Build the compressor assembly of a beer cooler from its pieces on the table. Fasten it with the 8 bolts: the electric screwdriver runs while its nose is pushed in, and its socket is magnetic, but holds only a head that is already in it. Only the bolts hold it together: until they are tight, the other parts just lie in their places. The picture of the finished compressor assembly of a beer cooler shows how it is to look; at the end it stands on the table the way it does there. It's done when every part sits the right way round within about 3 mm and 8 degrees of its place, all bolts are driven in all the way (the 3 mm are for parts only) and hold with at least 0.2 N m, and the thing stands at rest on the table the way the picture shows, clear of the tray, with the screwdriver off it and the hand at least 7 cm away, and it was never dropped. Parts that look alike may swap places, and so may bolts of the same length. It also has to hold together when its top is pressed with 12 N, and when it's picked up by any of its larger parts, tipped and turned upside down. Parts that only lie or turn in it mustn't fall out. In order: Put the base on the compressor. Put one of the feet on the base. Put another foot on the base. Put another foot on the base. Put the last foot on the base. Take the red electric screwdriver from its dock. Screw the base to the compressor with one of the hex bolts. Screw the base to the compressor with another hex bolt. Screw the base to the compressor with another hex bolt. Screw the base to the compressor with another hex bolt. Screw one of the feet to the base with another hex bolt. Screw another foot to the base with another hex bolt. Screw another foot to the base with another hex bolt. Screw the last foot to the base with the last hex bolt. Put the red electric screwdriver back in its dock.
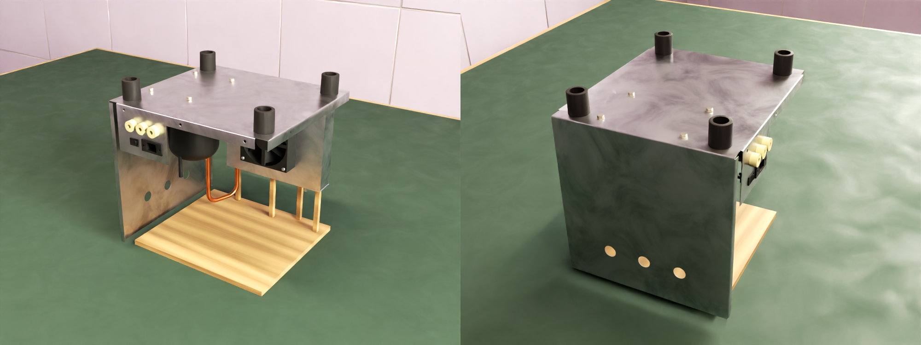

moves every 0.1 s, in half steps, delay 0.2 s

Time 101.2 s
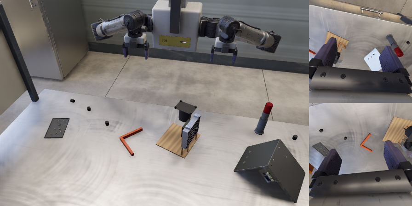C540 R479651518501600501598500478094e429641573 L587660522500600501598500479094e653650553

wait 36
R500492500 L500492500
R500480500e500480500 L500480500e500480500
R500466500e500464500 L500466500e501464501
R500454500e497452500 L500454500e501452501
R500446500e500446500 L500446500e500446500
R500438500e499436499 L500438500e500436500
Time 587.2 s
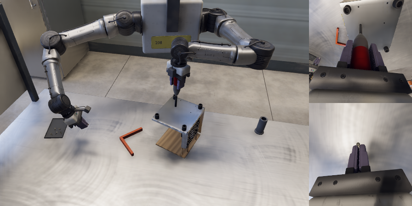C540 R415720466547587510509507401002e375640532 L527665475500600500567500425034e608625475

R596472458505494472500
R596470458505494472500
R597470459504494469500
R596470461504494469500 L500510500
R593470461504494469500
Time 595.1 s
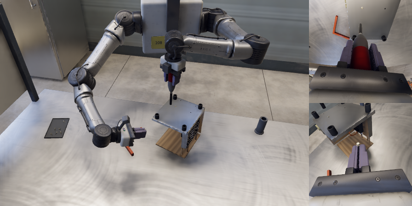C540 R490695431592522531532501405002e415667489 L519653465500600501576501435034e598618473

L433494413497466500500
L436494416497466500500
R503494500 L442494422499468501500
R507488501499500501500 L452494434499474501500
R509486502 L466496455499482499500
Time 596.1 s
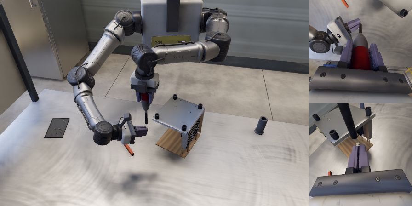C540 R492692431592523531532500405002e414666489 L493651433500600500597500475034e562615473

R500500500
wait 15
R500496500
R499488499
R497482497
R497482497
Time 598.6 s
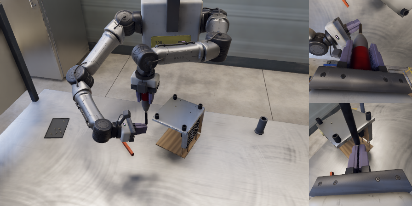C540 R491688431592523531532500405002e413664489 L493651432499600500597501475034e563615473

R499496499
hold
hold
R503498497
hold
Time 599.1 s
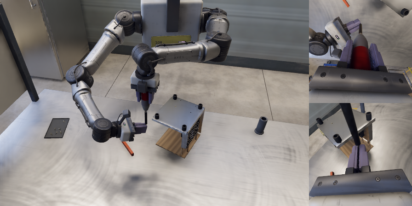C540 R491688431592523531532500405002e413664489 L493651432499600500597501475034e563615473

R503496500
R502496504
R499498504
R496498502
hold
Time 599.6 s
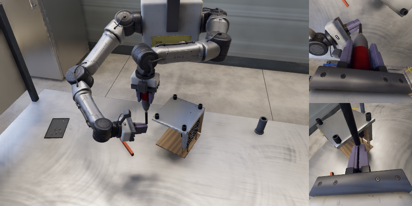C540 R492688431592524531532500405002e413664489 L493650432499600500597501475034e563615473

R500498497
hold
hold
hold
hold
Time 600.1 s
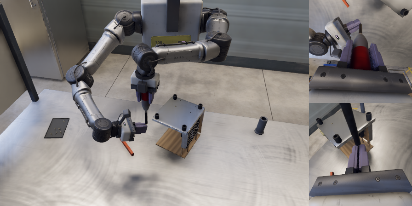C540 R491688431592523531532500405002e413664489 L493651432499600500597501476034e563615473

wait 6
L500500500
L499500499500508500500
L499498499500518500500
L500500500499518499500
L500500500
L500500500500502500500
hold
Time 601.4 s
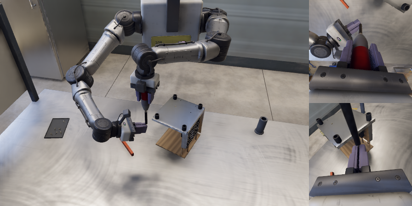C540 R491688431592523531532500405002e413664489 L493650432499600500594500466034e562615473

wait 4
L501500499500502500500
L501500499500512500500
L500500500500520500500
L500500500499516499500e500494500
hold
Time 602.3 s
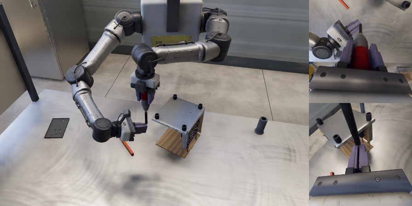C540 R491688431592523531532500405002e413664489 L493650432499600500593501463034e563615473

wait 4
L500498500500500500500
hold
L500500500500506500500
L500500497500518500500
L500500497500520500500
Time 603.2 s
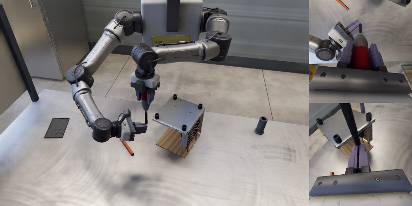C540 R491688431592523531532500405002e413664489 L493650432499600500590500456034e563615473

hold
L500498500499502499500
hold
hold
hold
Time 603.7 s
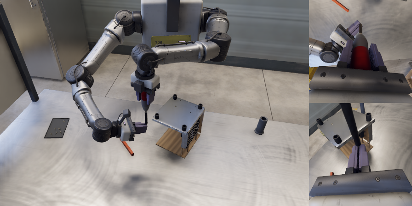C540 R491688431592523531532500405002e413664489 L493651432499600500585501447034e562615473

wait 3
R501500499
R501500496
R503500494
hold
R500502497
R500502497500500500500
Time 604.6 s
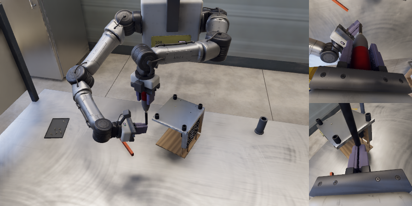C540 R492688431592523531532500405002e414664489 L493651432500600499585500447034e563615473

hold
hold
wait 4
R499500501
R496500504
R496498504
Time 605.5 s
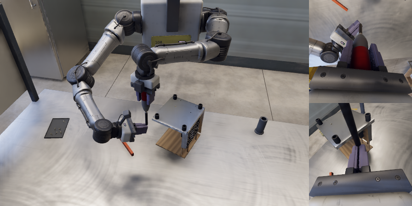C540 R492688430592523531532500405002e414664489 L493651432500600498585499447034e563615473

R499500501500500500515
R500500500500500500508
hold
R500500500
hold
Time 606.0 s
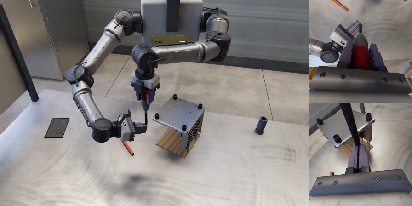C540 R491688431592523531532500405002e413664489 L493651432499600500585500447034e563615473

R497504497
R488510495
R488510495
R494506497
hold
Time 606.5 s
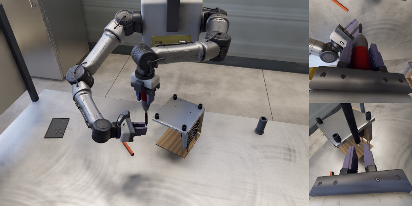C540 R491688431592523531532500405017e414664489 L493651432500600500585500447034e562615473

hold
hold
hold
hold
hold
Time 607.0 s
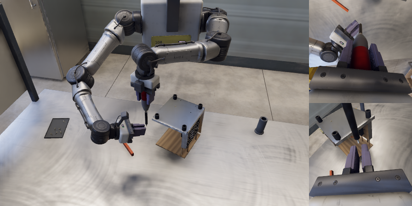C540 R490690431592523531532500405010e414665489 L493651432500600500585500447034e562615473

hold
hold
hold
hold
hold
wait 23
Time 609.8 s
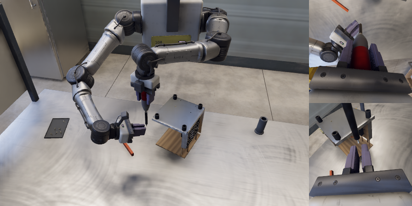C540 R490690430592523531532500405010e414665489 L493651432500600500585500447034e562615473

hold
hold
hold
hold
hold
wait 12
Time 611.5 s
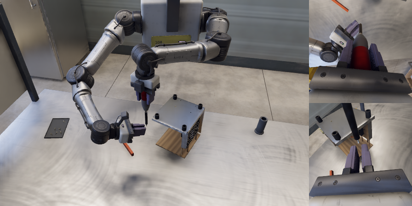C540 R490690430592523531532500405010e414665489 L493651432500600500585500447034e562615473

hold
hold
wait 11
R490506502497496500500 L507494507
R475518504496492499500 L520488516
R460524514493486499500 L538486530
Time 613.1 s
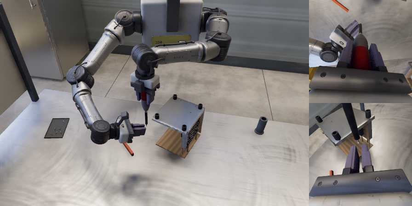C540 R490690430592523531532500405010e414665489 L493651432500600500585500447034e562615473

R450524527487476499500 L554492542
R445522536483470501500 L563500550e586500495
R446520537482468502500e486488503 L564502551
R446518537480466501500 L566498553
R443516535482466499500 L567498551
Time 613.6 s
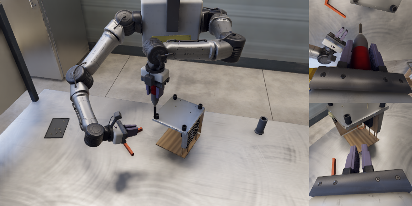C540 R479695436586526543547492412010e412665491 L504649441500600499585500447034e578615472

R442520536483466501500 L568498550
R442522536483466501500 L567498551503500500500
R443522535482466499500 L566500553
R445520533482468499500 L567502551
R445520533480468501500 L570502551
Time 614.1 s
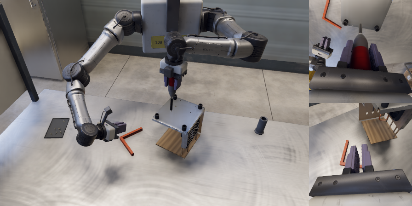C540 R465700446570536562571479433010e408663493 L522649454499600499585500447034e600616473

R448518533482466502500 L567502551
R445518533483466501500 L567500551
R442520533482466499500e472482515 L566498553e569498534
R438522535482468499504 L561504549
R439520534483468501500e469470515 L553512540
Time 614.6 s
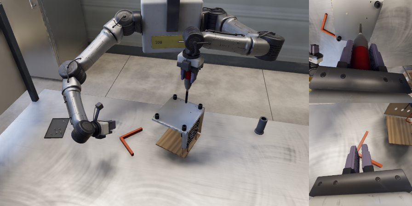C540 R451705455549548573587470461010e403661497 L540650467499600500585500447034e619618479

R442520533483468501500 L538522527
R443518529480466501500e471472520 L519530512
R445518530480466501500 L506532503
R446516529482468499500 L500524500
R445518530483468501500 L501514499
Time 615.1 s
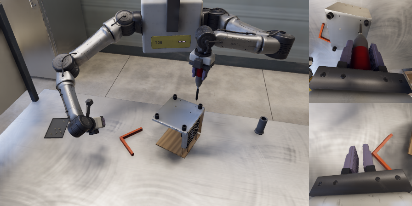C540 R435711464527560575594466494014e395654502 L552654476500600500585500447034e631621486

R442520531483468501500
R442520531482468499503
R442520531482466499500
R443518529482466502500
R444518528482468502500 L500498500
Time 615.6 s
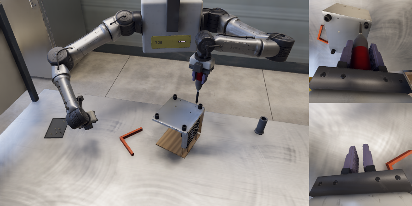C540 R420716472505573568591468528014e387650511 L552658476500600500585500447034e632623486

R444520528482468499495
R445522530482468499500
R444520528482468499500
R444520525482468499505
R444518525482468499500
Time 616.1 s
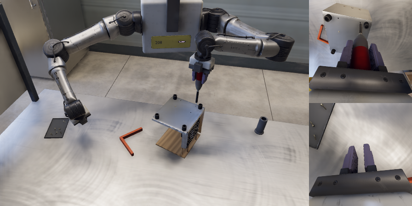C540 R406721480486583554577476558017e380645522 L552658476500600500585500447034e632623486

R446518526482468499500
R446518526482468502500
R449518526482466502500
R450516525482468499500
R449516526482468499500
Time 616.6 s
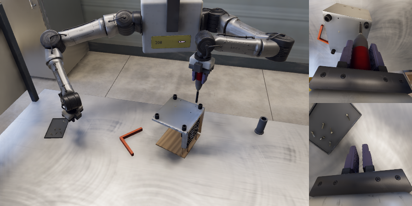C540 R393725487474590535559486580012e374639534 L552658476500600500585500447034e632623486

R457522523484474499500
R472532515492484500500
R487530505497494500500
R497516500
hold
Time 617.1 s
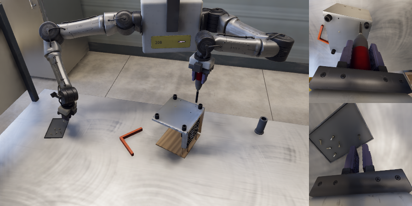C540 R380732494467593512534500594012e371633544 L552658476500600500585501447034e632623486

hold
hold
hold
hold
hold
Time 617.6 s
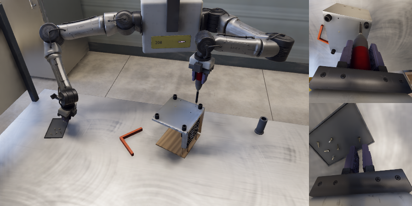C540 R379734494467593512534500594012e371634543 L552658476500600500585500447034e631623486

hold
hold
hold
hold
hold
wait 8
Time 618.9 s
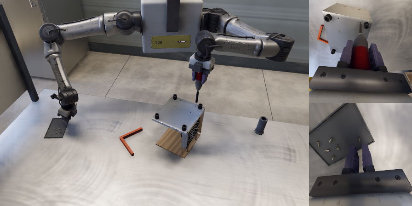C540 R380734494467593512534500594012e371634543 L552658476500600500585500447034e631623486

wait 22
R497500500 L500500500
R486502503 L499504499
R475506507500498500500 L499508499
R469508510 L497510500
R469508513 L497508500
R469508513 L497506500
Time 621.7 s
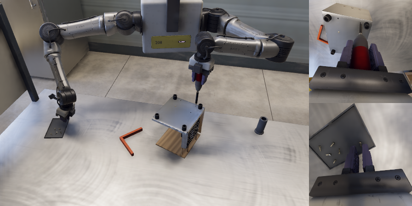C540 R376734495466593512533500594012e371633544 L551660476500600500585500447034e631624486

R472510510 L500504500
R483516503
R494520500 L501500499
R500518500 L501502499
R500510500 L500504500
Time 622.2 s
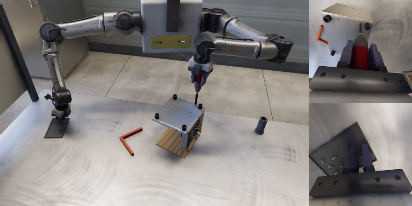C540 R370738498467593512533500594012e371633545 L551661476500600500585500447034e631625486

hold
hold
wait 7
L503500500
L503502500
L503504500
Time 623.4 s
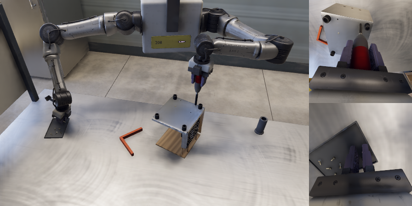C540 R370739498467594512533500594012e371634544 L551662476500600500585500447034e631625486

L500506500
L501504501
L501502501
L501504501
L499504501
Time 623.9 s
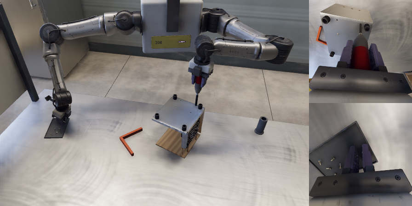C540 R370739498467594512533500594012e371634544 L552663476500600500585500447034e631626486

L497504500
L497504497
L498502496
L501502496
L504502498
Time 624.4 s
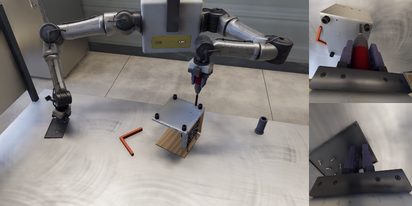C540 R370739498467594512533500594012e371634544 L551663476500600501585500447034e631626486

L504504501
L503502503
L502502504
L499502504
L497502503
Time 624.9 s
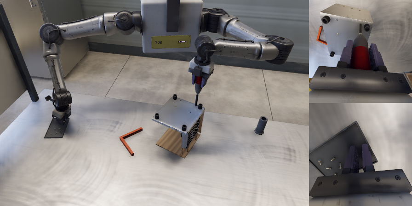C540 R370739498467594512533500594012e371634544 L552663476499600500585501447034e632626486

L496502499
L496502496
L498502496
L501502496
L504502498
